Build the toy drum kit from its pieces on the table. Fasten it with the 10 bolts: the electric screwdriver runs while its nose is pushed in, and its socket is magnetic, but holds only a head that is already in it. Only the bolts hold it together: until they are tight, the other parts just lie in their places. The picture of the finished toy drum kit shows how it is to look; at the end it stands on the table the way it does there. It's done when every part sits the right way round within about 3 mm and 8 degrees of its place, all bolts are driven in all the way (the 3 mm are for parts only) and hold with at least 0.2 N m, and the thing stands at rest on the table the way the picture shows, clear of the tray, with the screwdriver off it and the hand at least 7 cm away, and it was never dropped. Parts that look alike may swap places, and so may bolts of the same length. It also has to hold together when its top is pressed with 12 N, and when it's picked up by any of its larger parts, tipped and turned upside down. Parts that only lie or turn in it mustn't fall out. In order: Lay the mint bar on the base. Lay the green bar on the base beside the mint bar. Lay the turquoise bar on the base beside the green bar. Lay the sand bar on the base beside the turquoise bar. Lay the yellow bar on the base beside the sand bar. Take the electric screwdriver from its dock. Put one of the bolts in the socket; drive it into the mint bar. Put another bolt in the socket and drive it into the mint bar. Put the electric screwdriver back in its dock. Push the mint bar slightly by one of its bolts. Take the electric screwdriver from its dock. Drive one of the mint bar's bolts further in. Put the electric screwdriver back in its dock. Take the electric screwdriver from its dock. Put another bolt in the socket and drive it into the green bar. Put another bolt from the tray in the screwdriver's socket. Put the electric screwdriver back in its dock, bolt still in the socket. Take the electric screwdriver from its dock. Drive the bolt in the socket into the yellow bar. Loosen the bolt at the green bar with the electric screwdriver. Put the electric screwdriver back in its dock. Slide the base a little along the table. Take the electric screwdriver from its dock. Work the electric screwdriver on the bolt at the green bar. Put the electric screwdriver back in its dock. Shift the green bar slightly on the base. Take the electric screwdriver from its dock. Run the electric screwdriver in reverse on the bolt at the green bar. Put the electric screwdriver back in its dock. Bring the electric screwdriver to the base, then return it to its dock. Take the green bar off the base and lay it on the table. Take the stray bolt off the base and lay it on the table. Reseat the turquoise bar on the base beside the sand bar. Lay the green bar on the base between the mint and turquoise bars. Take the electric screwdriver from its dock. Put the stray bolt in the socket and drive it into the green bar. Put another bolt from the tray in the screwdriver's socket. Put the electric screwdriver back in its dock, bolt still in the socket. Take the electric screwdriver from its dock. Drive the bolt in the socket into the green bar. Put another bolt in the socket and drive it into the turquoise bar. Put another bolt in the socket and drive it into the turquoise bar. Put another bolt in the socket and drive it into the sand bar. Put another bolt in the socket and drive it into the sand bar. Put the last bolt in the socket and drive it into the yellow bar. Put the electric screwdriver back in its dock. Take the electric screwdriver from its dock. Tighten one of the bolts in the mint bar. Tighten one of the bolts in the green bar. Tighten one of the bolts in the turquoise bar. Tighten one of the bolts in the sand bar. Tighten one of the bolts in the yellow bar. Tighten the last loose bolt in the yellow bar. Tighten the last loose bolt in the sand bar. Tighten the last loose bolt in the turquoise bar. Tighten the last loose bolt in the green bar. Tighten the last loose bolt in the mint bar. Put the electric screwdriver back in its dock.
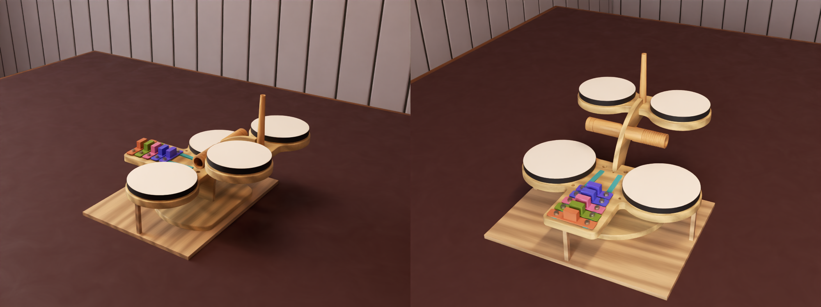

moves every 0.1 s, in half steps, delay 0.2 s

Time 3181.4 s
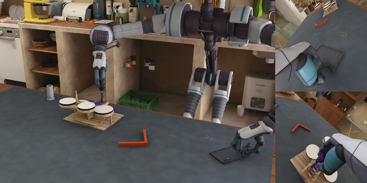C521 R451648661501600501489501401025t522536653i533580654m509582654e447608799 L616689549500600500600500495003t524459633i527425636m509446593e718597616

Rm500485494
hold
hold
R501498502
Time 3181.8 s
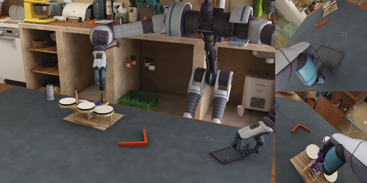C521 R451648661501600501489501401025t522536653i533580654m509582654e447608799 L616689549500600500600500495003t524459633i527425636m509446593e718597616

hold
R500500500
hold
R500498500
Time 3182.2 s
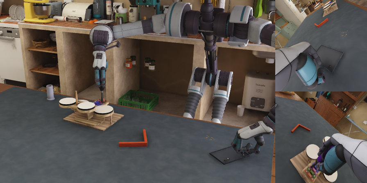C521 R451648661501600501489501401025t522536653i533580654m509582654e447608799 L616689549500600500600500495003t524459633i527425636m509446593e718597616

hold
hold
hold
hold
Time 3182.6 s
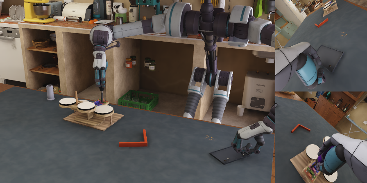C521 R451648661501600501489501401025t522536653i533580654m509582654e447608799 L616689549500600500600500495003t524459633i527425636m509446593e718597616

hold
hold
R501500502
hold
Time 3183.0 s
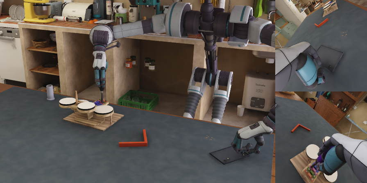C521 R451648661501600501489501401025t522536653i533580654m509582654e447608799 L616689549500600500600500495003t524459633i527425636m509446593e718597616

hold
R500498500
hold
hold
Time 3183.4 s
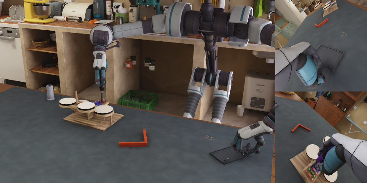C521 R451648661501600501489501401025t522536653i533580654m509582654e447608800 L616689549500600500600500495003t524459633i527425636m509446593e718597616

hold
hold
hold
hold
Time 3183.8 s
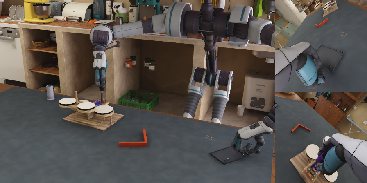C521 R451648661501600501489501401025t522536653i533580654m509582654e447608799 L616689549500600500600500495003t524459633i527425636m509446593e718597616

hold
hold
hold
hold
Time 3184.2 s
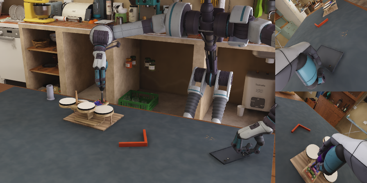C521 R451648661501600501489501401025t522536653i533580654m509582654e447608799 L616689549500600500600500495003t524459633i527425636m509446593e718597616

hold
hold
hold
hold
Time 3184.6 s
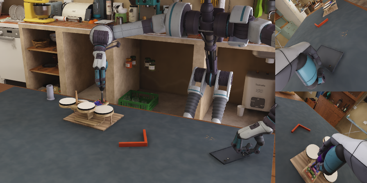C521 R451648661501600501489501401025t522536653i533580654m509582654e447608799 L616689549500600500600500495003t524459633i527425636m509446593e718597616

hold
R502500499
hold
R501498502i498490497
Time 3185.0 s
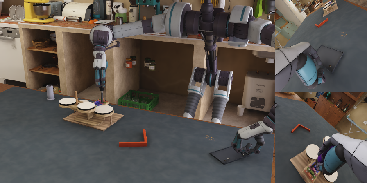C521 R451648661501600501489501401025t522536653i533580654m509582654e447608799 L616689549500600500600500495003t524459633i527425636m509446593e718597616

R499498503
R498500501
R497500499
R499498498
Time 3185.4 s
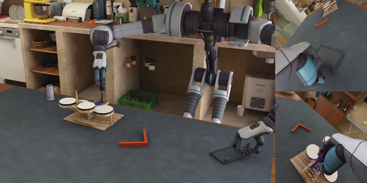C521 R451648661501600501489501401025t522536653i533580654m509582654e447608800 L616689549500600500600500495003t524459633i527425636m509446593e718597616

R501498497
hold
R503500498
R504498500
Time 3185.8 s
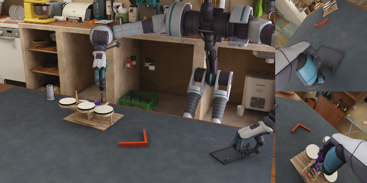C521 R451648661501600501489501401025t522536653i533580654m509582654e447609799 L616689549500600500600500495003t524459633i527425636m509446593e718597616

R504498502
Rt502526491
R500498504
hold
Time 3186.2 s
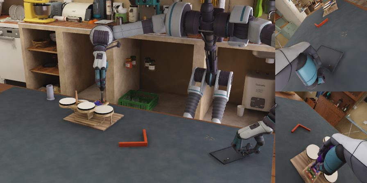C521 R451648661501600501489501401025t522536653i533580654m509582654e447609799 L616689549500600500600500495003t524459633i527425636m509446593e718597616

R498500501
R497498499
hold
hold
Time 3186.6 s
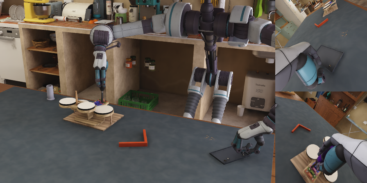C521 R451648661501600501489501401025t522536653i533580654m509582654e447608800 L616689549500600500600500495003t524459633i527425636m509446593e718597616

R500498500
hold
hold
hold
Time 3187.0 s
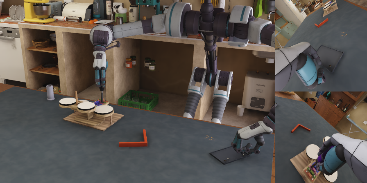C521 R451648661501600501489501401025t522536653i533580654m509582654e447608800 L616689549500600500600500495003t524459633i527425636m509446593e718597616

hold
hold
R500500500
hold
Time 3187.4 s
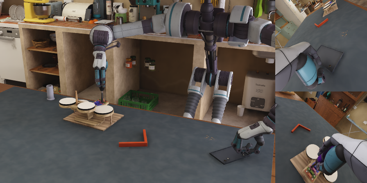C521 R451648661501600501489501401025t522536653i533580654m509582654e447608800 L616689549500600500600500495003t524459633i527425636m509446593e718597616

hold
hold
R500498500
hold
hold
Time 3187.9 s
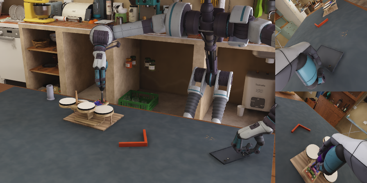C521 R451648661501600501489501401025t522536653i533580654m509582654e447608799 L616689549500600500600500495003t524459633i527425636m509446593e718597616

hold
hold
hold
hold
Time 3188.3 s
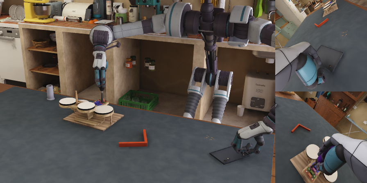C521 R451648661501600501489501401025t522536653i533580654m509582654e447608799 L616689549500600500600500495003t524459633i527425636m509446593e718597616

hold
hold
hold
hold
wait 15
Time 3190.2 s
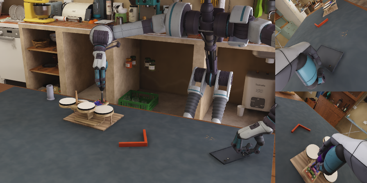C521 R451648661501600501489501401025t522536653i533580654m509582654e447608799 L616689549500600500600500495003t524459633i527425636m509446593e718597616

hold
hold
hold
hold
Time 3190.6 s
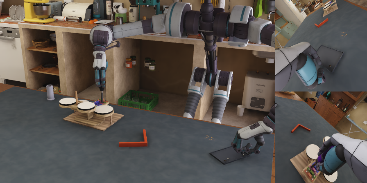C521 R451648661501600501489501401025t522536653i533580654m509582654e447608799 L616689549500600500600500495003t524459633i527425636m509446593e718597616

hold
hold
hold
hold
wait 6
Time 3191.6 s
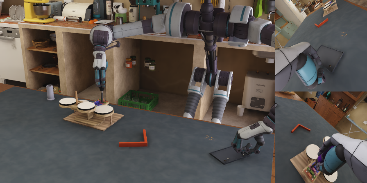C521 R451648661501600501489501401025t522536653i533580654m509582654e447608799 L616689549500600500600500495003t524459633i527425636m509446593e718597616

hold
hold
hold
hold
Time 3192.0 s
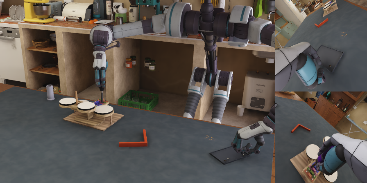C521 R451648661501600501489501401025t522536653i533580654m509582654e447608799 L616689549500600500600500495003t524459633i527425636m509446593e718597616

hold
hold
hold
hold
hold
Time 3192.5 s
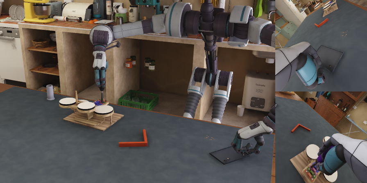C521 R451648661501600501489501401025t522536653i533580654m509582654e447608799 L616689549500600500600500495003t524459633i527425636m509446593e718597616

hold
hold
hold
hold
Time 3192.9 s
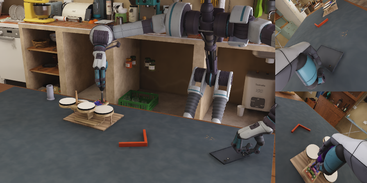C521 R451648661501600501489501401025t522536653i533580654m509582654e447608799 L616689549500600500600500495003t524459633i527425636m509446593e718597616

hold
hold
hold
hold
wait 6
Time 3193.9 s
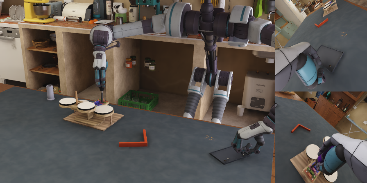C521 R451648661501600501489501401025t522536653i533580654m509582654e447608799 L616689549500600500600500495003t524459633i527425636m509446593e718597616

hold
hold
hold
hold
hold
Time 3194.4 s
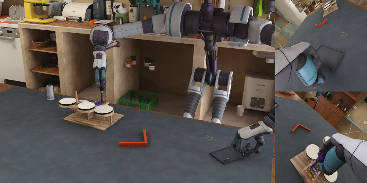C521 R451648661501600501489501401025t522536653i533580654m509582654e447608799 L616689549500600500600500495003t524459633i527425636m509446593e718597616

hold
hold
hold
R500502500
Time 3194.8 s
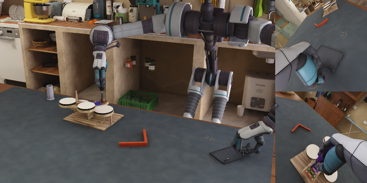C521 R451648661501600501489501401025t522536653i533580654m509582654e447608799 L616689549500600500600500495003t524459633i527425636m509446593e718597616

R501504502
R501508502
R500512500
R500512500
R498510501500500500500
Rt502527491
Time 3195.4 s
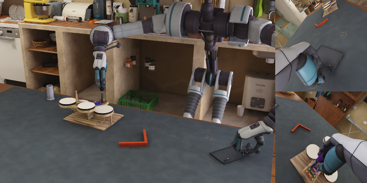C521 R451649661501600500489500401025t522536653i533580654m509582654e447609800 L616689549500600500600500495003t524459633i527425636m509446593e718597616

hold
R500508500
hold
hold
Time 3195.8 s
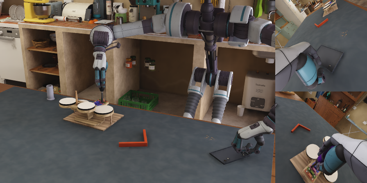C521 R451649661501600500489500401025t522536653i533580654m509582654e447608800 L616689549500600500600500495003t524459633i527425636m509446593e718597616

hold
R500506500
R500502500
R500498500
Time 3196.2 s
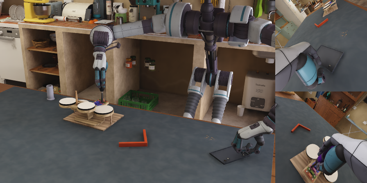C521 R451649661501600500489500401025t522536653i533580654m509582654e447608800 L616689549500600500600500495003t524459633i527425636m509446593e718597616

R500498500
R500498500
R500496500
hold
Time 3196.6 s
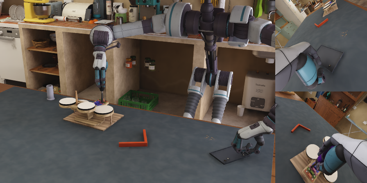C521 R451648661501600500489500401025t522536653i533580654m509582654e447608800 L616689549500600500600500495003t524459633i527425636m509446593e718597616

R500494500
R500492500
R500490500
R500490500
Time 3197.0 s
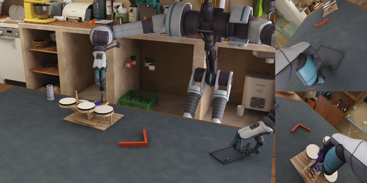C521 R451648661501600501489501401025t522536653i533580654m509582654e447608800 L616689549500600500600500495003t524459633i527425636m509446593e718597616

hold
hold
hold
hold
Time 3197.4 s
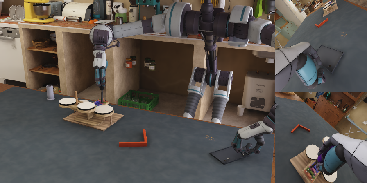C521 R451647661501600500489501401025t522536653i533580654m509582654e447608799 L616689549500600500600500495003t524459633i527425636m509446593e718597616

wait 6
R501494502
R501492502
R500484500
R502474499
R503472501t501527491
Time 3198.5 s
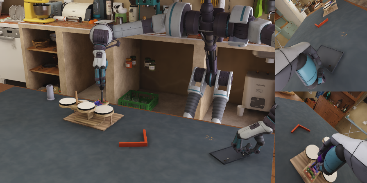C521 R451645661501600500489500401025t522536653i533580654m509582654e447607799 L616689549500600500600500495003t524459633i527425636m509446593e718597616

R501478502
R501488502
R500494500
hold
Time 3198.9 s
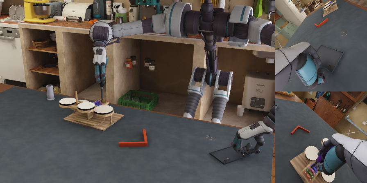C521 R451642661501600500489500401025t522536653i533580654m509582654e447606799 L616689549500600500600500495003t524459633i527425636m509446593e718597616

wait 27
L501500502500502500500t500497500i500503500
L501502502500508500500t500498499i500502499
L499502503500518500500t500496498i500503498m500500497
L499502506500536500500t500496498i500504498m500501496
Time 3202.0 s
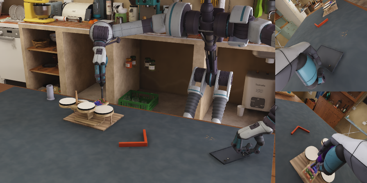C521 R451642661501600500489501401025t522536653i533580654m509582654e447606799 L616689549500600500600500494001t524457633i527426636m509446593e718597616

L499500510502552499500m500500496e460510478
L496500512502566499500i500502500m500500496
L494498513502574499500t500499500i500501500m500500496
L495500515502578499500t500502502i499497502m500501500e428508464
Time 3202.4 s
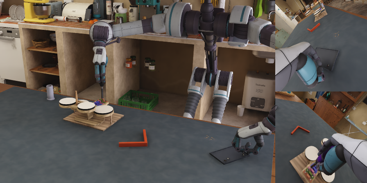C521 R451641661501600500489501401025t522536653i533580654m509582654e447606799 L616689551500600500594500466000t524453631i527430633m509446589e711599612

L494498513503578498500i500498502m500500503
L496498512502578496500m500500503
L494500513502576496500m500500503e425500471
L494500513502574496500m500500504
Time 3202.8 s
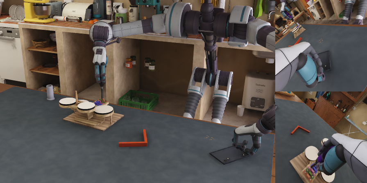C521 R451642661501600501489501401025t522536653i533580654m509582654e447607799 L615689553499600501562501421000t524455633i527428635m509446589e697601605

L494498513502572496500
L494498513500574496500e439490481
L495500515500578496500
L495498515500578496500e451484486
